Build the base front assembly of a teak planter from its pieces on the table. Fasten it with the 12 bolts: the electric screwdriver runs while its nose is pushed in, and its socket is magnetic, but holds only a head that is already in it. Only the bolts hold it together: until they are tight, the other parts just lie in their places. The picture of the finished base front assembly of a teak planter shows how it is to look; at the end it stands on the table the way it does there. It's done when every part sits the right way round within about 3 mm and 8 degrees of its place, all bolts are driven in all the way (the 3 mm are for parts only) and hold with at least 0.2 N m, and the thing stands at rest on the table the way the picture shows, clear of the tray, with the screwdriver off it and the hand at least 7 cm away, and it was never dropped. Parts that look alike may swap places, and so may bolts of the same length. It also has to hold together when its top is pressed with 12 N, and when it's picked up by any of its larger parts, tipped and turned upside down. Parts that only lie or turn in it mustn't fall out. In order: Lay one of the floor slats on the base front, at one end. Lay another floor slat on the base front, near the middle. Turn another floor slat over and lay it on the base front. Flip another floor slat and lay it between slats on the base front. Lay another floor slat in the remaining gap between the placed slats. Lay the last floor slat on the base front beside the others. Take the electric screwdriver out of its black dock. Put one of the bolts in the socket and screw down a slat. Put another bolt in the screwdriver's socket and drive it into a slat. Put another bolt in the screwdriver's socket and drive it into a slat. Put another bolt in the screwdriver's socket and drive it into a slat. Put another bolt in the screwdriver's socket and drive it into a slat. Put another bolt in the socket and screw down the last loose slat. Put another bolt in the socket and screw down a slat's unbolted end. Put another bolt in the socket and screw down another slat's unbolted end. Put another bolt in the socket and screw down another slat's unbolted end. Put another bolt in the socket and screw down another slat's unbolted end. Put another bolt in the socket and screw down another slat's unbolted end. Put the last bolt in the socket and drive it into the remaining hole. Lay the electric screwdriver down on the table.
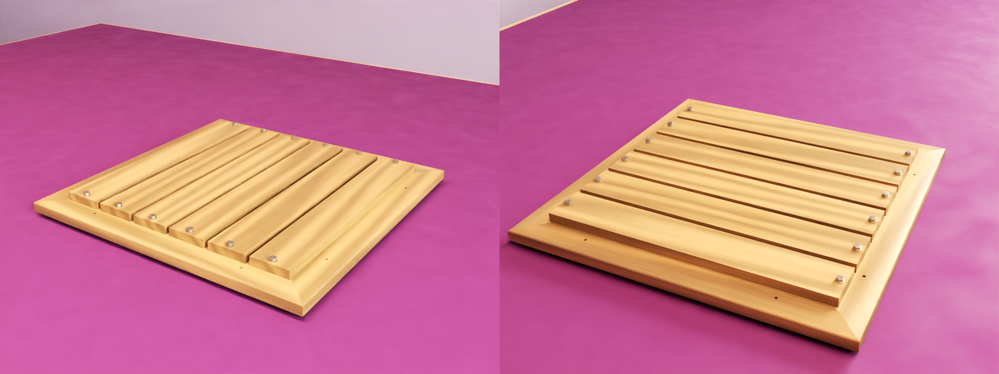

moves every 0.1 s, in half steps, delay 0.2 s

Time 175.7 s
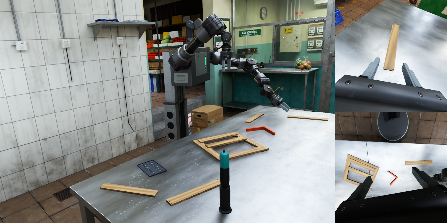C514 R597543682500600500551500586110e566472628 L720628709564564458446500416061e673548793

hold
hold
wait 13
L501502497500500500497
L508512493500500500507
L517524488500500500504e494512475
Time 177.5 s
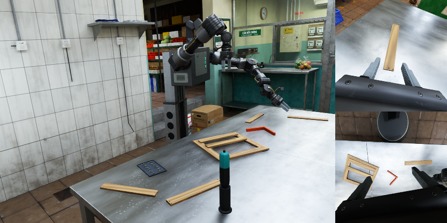C514 R597543681500600500551500586110e566472628 L720629709564564458446500416058e673548793

L526536484
L530542480498498501500
L522540485
L514530491
L503522497
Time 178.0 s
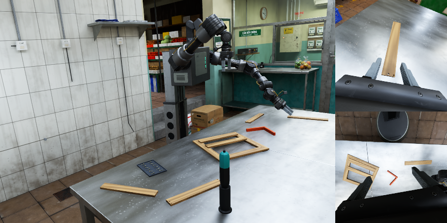C514 R597543681500600500551500586110e566472628 L726637705564564459446500416052e670554785

L501516502
L498510501
L500504500500500500503
hold
L500500500500500500496
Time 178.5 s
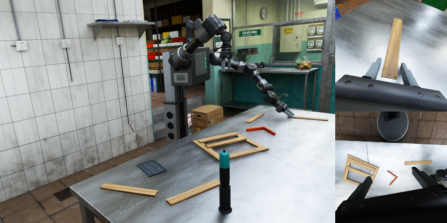C514 R597543682500600500551500586110e566472628 L727641705564564458446500416055e669557783

hold
hold
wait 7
L500500500500500500460
L500500500500500500460
L500500500500500500460
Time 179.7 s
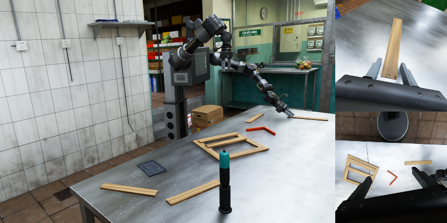C514 R597543681500600500551500586110e566472628 L727641705565564458446500416051e669557783

L500500500500500500490
L500500500500500500490
L500500500500500500490
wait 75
R500500500500502500500 L500498500
R503502501502508499500 L500490500
R506502500504516499500e489494497 L500480500
R513504500505526496500e479484498 L499470498
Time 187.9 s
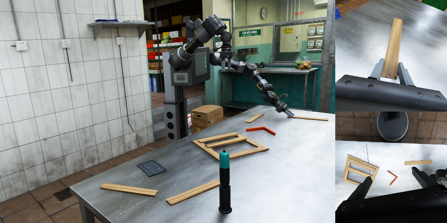C514 R597543682500600501553499585110e566472627 L727640705565564459446500416038e669556783

R517506501509538495495e472476498 L499462498
R524510503511550495500e470474499 L500454500498500501500
R528512502513558494492e472476498 L498454501497500503500
R530512501515560493500 L493454498494500508500
R532512501514562491500 L488452495491500513500
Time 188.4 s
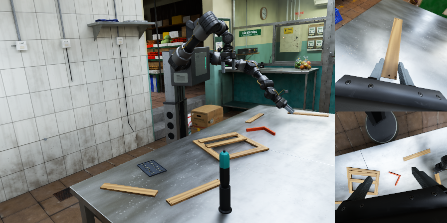C514 R602545682504600506576493564103e561468627 L727632705564564458446499416038e671551786

R531514499514562491500e499522482 L481456493488498521500
R529514499515562493495 L479462494484498524500
R530512501517562495500 L477464494483498526500
R532510501517560495497 L477464494483498526500
R532512501518560497500 L475466493484498528500
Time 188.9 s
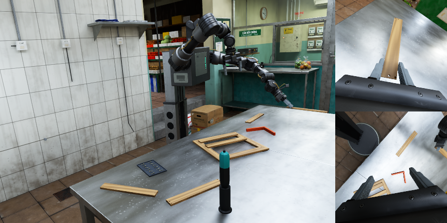C514 R611549682517598514598482507097e560472623 L722620703553570451449480416038e674544794

R531514499520560498500 L475466495484498528500e505480522
R531514499523560499500 L477464493484498528500
R529512499523560499495e502522485 L477464494485498528500
R530512501525560501500 L475464493486498529500
R530512501527558500497 L475462495486498529500
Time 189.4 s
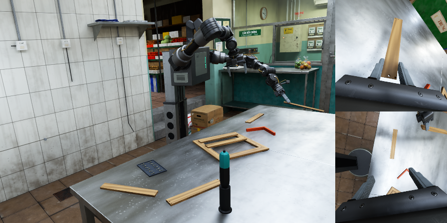C514 R619552682527594520587485453089e562479619 L716611702536573442459456420038e675540799

R530512501530558501500 L475462495488498529500
R529512499530558501500 L475464495490498528500
R531510499530556501500 L475464495490498530500
R531510499530556503495e501526489 L477464494490496530500
R532512501531556505500 L477462494490496530500
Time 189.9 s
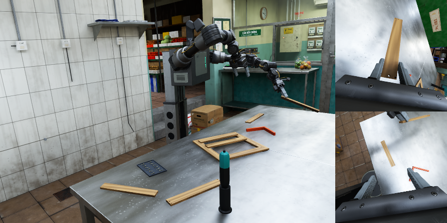C514 R626555682537589526556502417086e562485616 L710603700520574436473441424038e676537802

R532512501533554505497 L474464496491498532500
R530512501535552504500 L476464497493498531500
R529510499535552506500 L475464495495498531500
R529510497538552507500 L475460493495498531500
R529510499540550507495 L475462495495498531500
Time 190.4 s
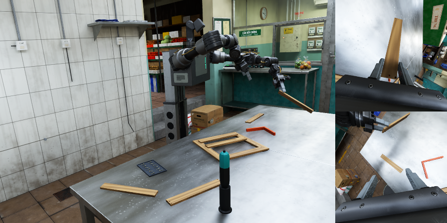C514 R635558682548582532505533406078e563495612 L703593699499572430495430428038e676534803

R529512499540548509500 L476460497497498532500
R530510501540548509497e499536490 L476460497497498532500
R529510499542548508500 L475462495499500532500
R529510499542546508500 L476466497499500532500
R529510499543546510500 L475460495499500532500
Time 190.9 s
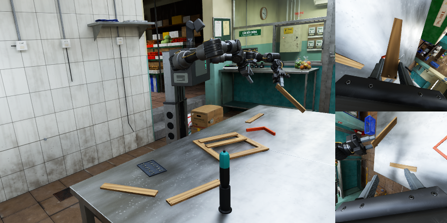C514 R643561682557574537464562430070e563505609 L697583698481567428517430430038e676532801

R529510499545544511495 L476462497501500531500
R532510501545542511500 L476462497501500531500
R529512499546542513497 L474462498503500530500
R529510499548540512500e499540496 L474462498504500532500
R529510499550538512500 L476460497504502532500e499478477
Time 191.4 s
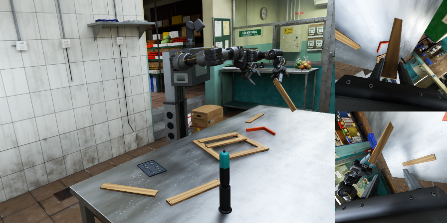C514 R650564681565565541438576478062e563517607 L691573697463560429536439430038e676529796

R529510499550536514500 L476460497506502532500
R529510499550536514495 L476460497507502529500
R529510499550534514500 L476462497507502529500
R529510499552534513500 L476462497507504529500
R529510499552534513500 L477462499507504529500
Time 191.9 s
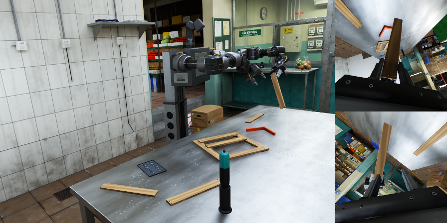C514 R658566681571554545431564533057e563529607 L685563696447551432550454426038e676524790

R527510498550534514496 L479466498506502527500
R523506499543528512500 L483472499505502524500
R521506500536524510500 L487476498503502518500
R515506500525518507500 L491482499502502512500
R508504500516512504500 L494488500500500508500
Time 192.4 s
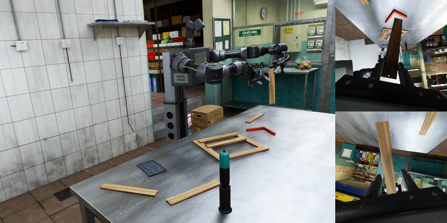C514 R665568681578544545439534572053e563541608 L680555696435541436557470423038e675520784

R504500499509506501500 L496494501502500506500
R500500500502502499503 L498498501501500502500
R500500500500500500500 L498500501
R500500500500500500496
hold
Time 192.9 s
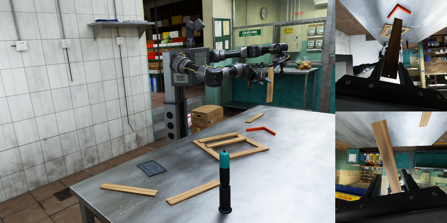C514 R666569681580542544443527577056e563543609 L679553696433539437558473423038e675519783

hold
hold
R498500501
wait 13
B499500502
R502500506500498500500 L502500506 B495500506
R507500515500496500500 L505498515500498500500 B489500514
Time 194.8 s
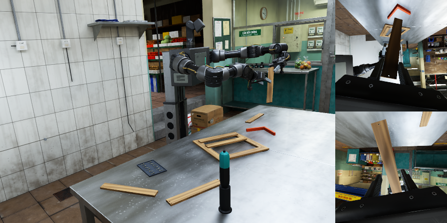C514 R666569681580541544443527577052e563543609 L679554696433539437558473423038e675520783

R510498526500494500500 L507496529500494500500 B482500522
R511496536497494499500e526492515 L508496539498492501500 B476499529
R512496540497494499500 L509498543498492501500 B471499536
R512496538500494500500 L509498541500494500500 B466499541
R510498532500494500500 L507498536500494500500 B460498548
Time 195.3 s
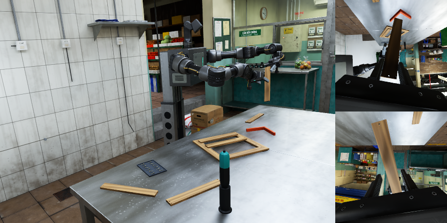C514 R666569700574542553434528570052e571542621 L677554716441539429566473430038e663523809

R508498531500494500500 L504496534500494500500e497504545 B455498555
R503496537500494500500 L499494538500494500500 B451497559
R502498533500494500500 L498498534500496500500 B446497564
R501500529 L499500532500494500500 B443496568
R501498523500496500500 L497498524 B439496572
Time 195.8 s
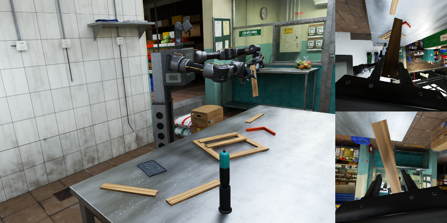C514 R654569747558542570419527551052e580542648 L661554765460539417582474448038e624524855

R499496523500496500500 L495496525499496498500 B436496577
R496496520499496498500 L492496521499496498500 B433495580
R491496519501496497500 L490496522 B432495583
R494498514 L492498515500496500500 B431495582
R499500504 L497500503 B430494583
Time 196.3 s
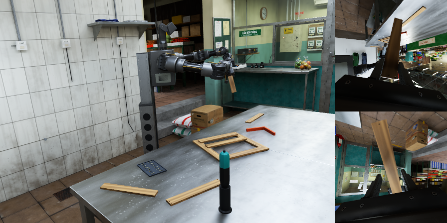C514 R624569795536542583407527526052e579542677 L625554815486539409593473474038e570525890

R498498501500498500500 L497498499 B430494584
R497498503 L498498501 B429494585
R496498501 B429494583
B430494583
R501498491500502500500 L502498493 B433495580
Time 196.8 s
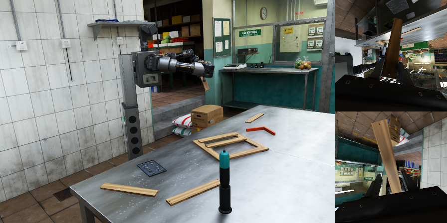C514 R564569841504542591404528491052e562543718 L558554860519539410596473509038e472526911

R506498486 L509498487500502500500 B436495576
R516502483501502502500 L516500485 B438495574
R514502485501502502500 L516498485500502500500 B441495570
R514498485500504500500 L514498485500504500500 B445496565
R518498484500504500500 L521500485 B449496559
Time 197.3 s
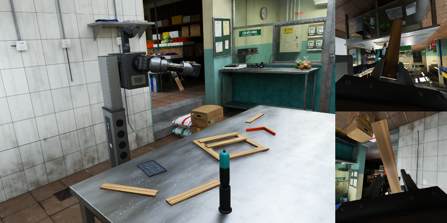C514 R506569858478542588411527465052e540543739 L495554874544539419590473536038e400526899

R523500480500506500500 L528500483500504500500 B454497554
R528502481 L533502484500506500500 B458497548
R530500480500506500500e513494475 L532500482500506500500 B464498541
R530500480500506500500 L533500484500506500500 B469498535
R531500480500506500500 L535502483500506500500 B475498527
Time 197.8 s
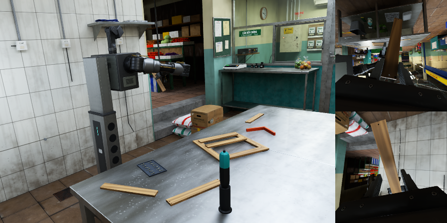C514 R467569857463542583418527450052e524543746 L453553871557539428582473550038e360524879

R532502482500506500500 L535502485500506500500 B481499520
R538502480500506500500 L541502483500508500500 B487499512
R536502481501506502500 L541500483500508500500 B493499507
R532502482501506502500 L535500485501506502500
R523502487500506500500 L526500490500504500500
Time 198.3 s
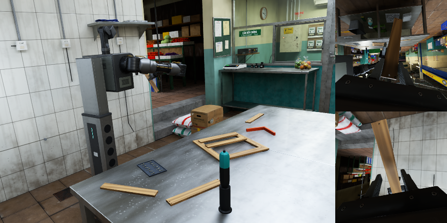C514 R457569850461542582420528447052e521543741 L442553864559539429581473552038e355521868

R513500494 L515500495500502500500
hold
R499498498
L499498498
R503500497 L503500497
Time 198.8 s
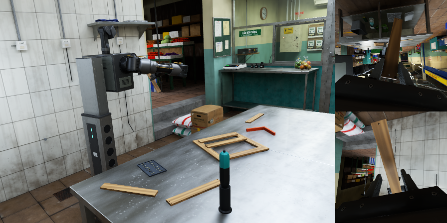C514 R460569848463542583418528450052e522543738 L447554862557539428582473551038e359519866

hold
R504500499 L504500499500502500500
R502500499
R500500500 L500500500500500500500 B500500500
R497500499 L497500499
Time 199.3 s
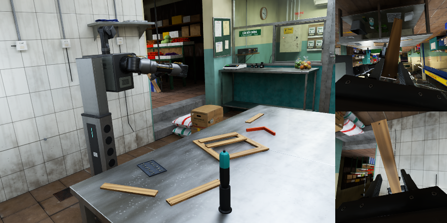C514 R461569848463542583418528450052e522543738 L447554862557539428582473550038e360519866

hold
hold
L500500500
hold
B498500499
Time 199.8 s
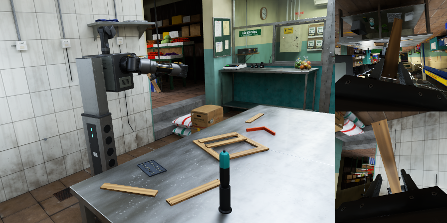C514 R460569848463542583418528450052e522543738 L447554862557539428582473550038e359519866

R505500496 L505500496 B489500493
R514498490500504500500 L514498490500504500500 B475500484
R523494474500506500500 L526494477500506500500 B462501470
R535492458502510499500 L542490460502510499500 B451502459
R542494452502510499500 L548492454502510499500 B443503454
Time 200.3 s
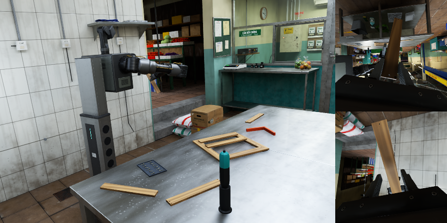C514 R460570842465542584417527452052e518543725 L447555856555539426584474548038e361518858

R530494461502508499500 L535494464502506499500 B440504454
R514498485 L515498489 B440504456
R496502508 L497502509 B444504462
R482500522500496500500 L483502520499498498500 B454503470
R479502527500494500500 L477502526499496498500 B465502479
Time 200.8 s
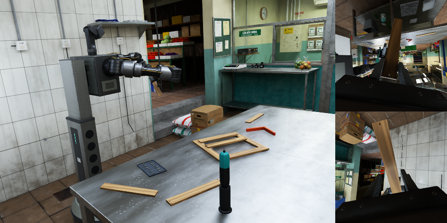C514 R464569795484541590409528471052e499543672 L454553812539540417592474530038e371516829

R479504534498494501500 L473502534498492501500 B479502488
R476504539498492501500 L469506537498492501500 B492502494
R481504533e495494531 L476506530498494501500 B500502492
R494504514 L494504514 B501502482
R514500485500504500500 L516500485500504500500 B500502468
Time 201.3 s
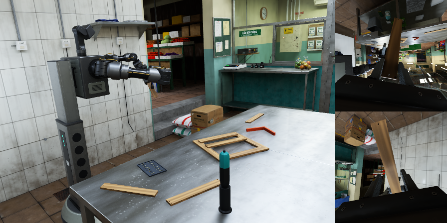C514 R455569786484541590408528471052e489543665 L445554803538539416592473529038e361519828

R530496455502508499500 L535496458503510501500 B500502457
R537496445502510499500 L542494447503512501500 B500502447
R535500450500510500500 L542498452500510500500 B500502437
R524502461500508500500 L532500461500508500500 B500502432
R515500468500508500500 L522500468499508498500 B500502426
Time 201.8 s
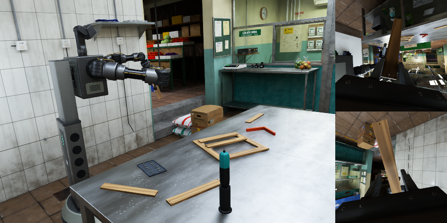C514 R473569761503541591405528490052e483543632 L467554780520540410596474509038e395515813

R511498469500508500500 L516498470499506498500e520498471 B500502422
R508498470 L512498471500504500500 B501502420
R503498482500502500500 L507498481 B501502422
B501502423
R497498509 L497500509 B500502430
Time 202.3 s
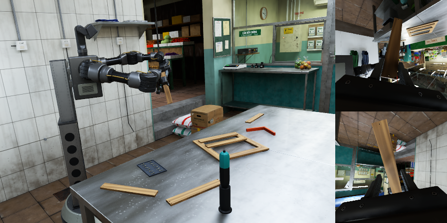C514 R491569713533542585407528522052e460543588 L492554733489539409594473477038e432514784

R496498520500498500500 L494498523499496498500 B500502437
R497500530500494500500e513496521 L493498531500494500500 B501502445
R499500538500492500500 L493500540500494500500 B501502454
R501500546500492500500 L496502547500492500500 B501502463
R500500548500492500500 L495500552498492501500 B501502476
